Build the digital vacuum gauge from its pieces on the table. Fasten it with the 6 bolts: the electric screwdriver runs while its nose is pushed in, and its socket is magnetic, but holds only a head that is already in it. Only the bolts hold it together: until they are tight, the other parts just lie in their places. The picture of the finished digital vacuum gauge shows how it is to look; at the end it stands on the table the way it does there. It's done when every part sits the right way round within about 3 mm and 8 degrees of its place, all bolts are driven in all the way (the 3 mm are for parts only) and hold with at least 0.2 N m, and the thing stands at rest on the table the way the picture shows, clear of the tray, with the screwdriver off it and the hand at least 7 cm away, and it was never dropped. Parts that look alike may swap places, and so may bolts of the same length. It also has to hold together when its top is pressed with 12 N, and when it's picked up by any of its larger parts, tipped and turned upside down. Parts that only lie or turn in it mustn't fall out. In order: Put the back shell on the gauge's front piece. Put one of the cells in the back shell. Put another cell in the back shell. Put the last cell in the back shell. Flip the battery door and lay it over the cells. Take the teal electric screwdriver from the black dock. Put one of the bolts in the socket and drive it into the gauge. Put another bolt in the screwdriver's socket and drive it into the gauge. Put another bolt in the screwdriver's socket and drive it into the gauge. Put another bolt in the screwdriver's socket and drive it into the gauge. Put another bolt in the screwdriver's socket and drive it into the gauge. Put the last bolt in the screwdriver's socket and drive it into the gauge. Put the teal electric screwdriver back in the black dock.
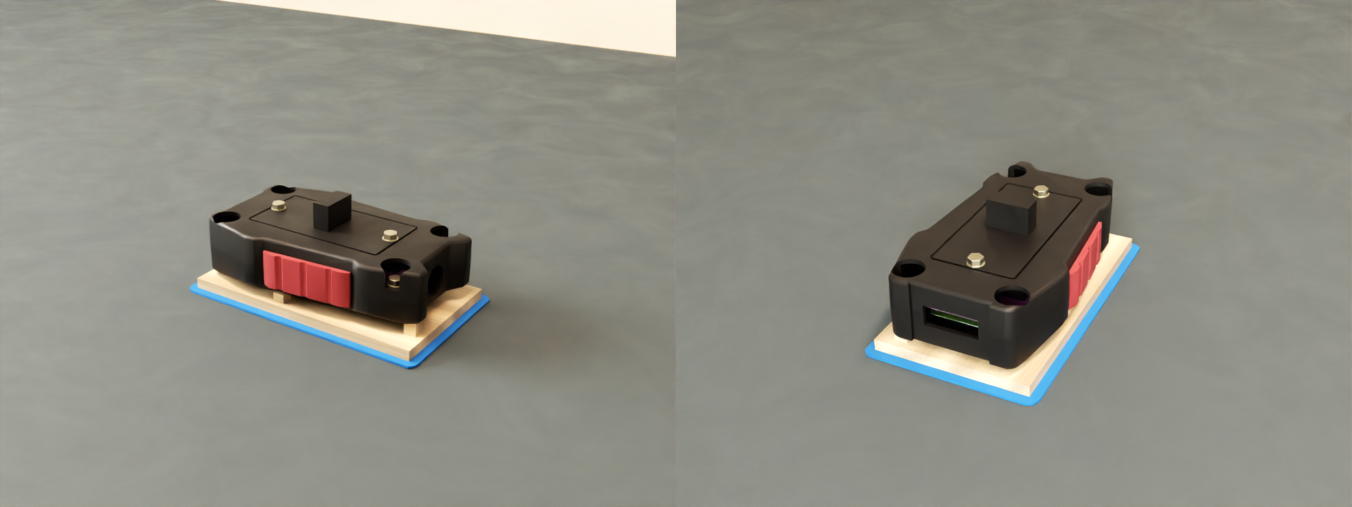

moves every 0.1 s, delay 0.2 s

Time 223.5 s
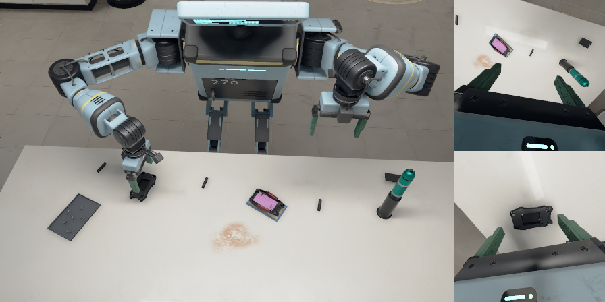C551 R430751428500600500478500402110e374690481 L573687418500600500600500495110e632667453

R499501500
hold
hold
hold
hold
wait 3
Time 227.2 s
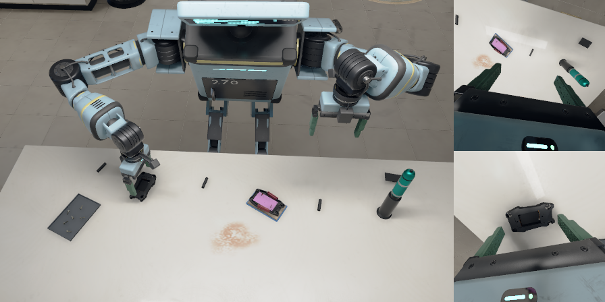C551 R428758429500600500470500405110e374692483 L573687418500600500600500495110e632667453

R499516499
R500512500
R500507500500500501500
hold
R500500500500500500500
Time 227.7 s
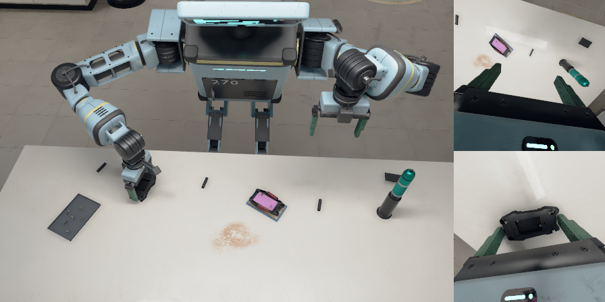C551 R427766429500600500470500405110e374695482 L573687418500600500600500495110e632667453

R500500500500500500460
R500500500500500500460
R500500500500500500460
R500500500500500500490
R500500500500500500490
R500500500500500500490
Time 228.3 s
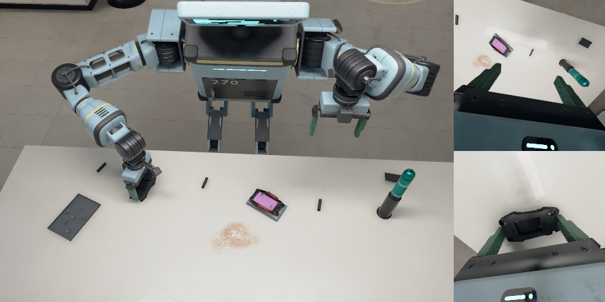C551 R427766428499600500470500405103e374696482 L573687418500600500600500495110e632667453

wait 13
R500497500
R500493501
R500486500
R501479499500499500500
R505473499500496500500
R510469499500493500500
R519469496500490500500
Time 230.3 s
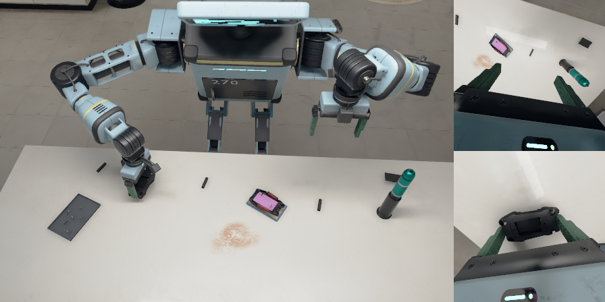C551 R427760428500600500470500405103e374694482 L573687418500600500600500495110e632667453

R527471493501487500500
R535478491501485500500e517492469
R541487490500484500500
R544494490500484500500
R547498488500483500500
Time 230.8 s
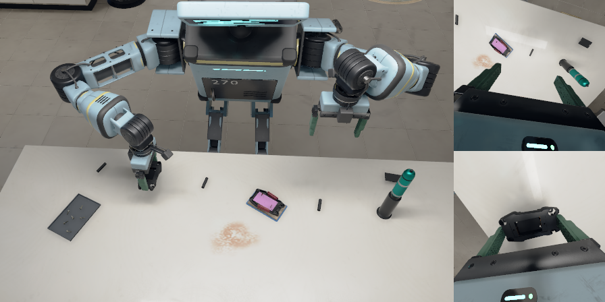C551 R439745426500600500490500400103e379690473 L573687418500600500600500495110e632667453

R549501488500483500500
R551501488500483499500e537499466
R550500488499483499500
R548499488499484500500
R548499488500484500500
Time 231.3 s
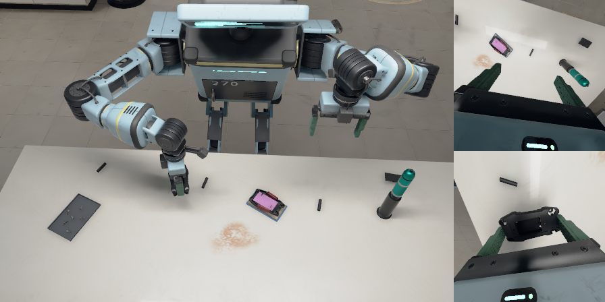C551 R462744420499600501518501402103e396690453 L573687418500600500600500495110e632667453

R549500487500483499500
R550500488500483499500
R550500489499483500500
R549500488499483500500
R548500487499483500500
